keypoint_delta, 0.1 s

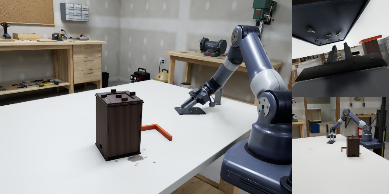R 229 401 1194, -77 55 -33, 40 0 -92, 24. Base. Camera 436, 2 29 96, 100 -6 0

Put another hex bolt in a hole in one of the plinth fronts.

R499502499505499488494499512 B500500500
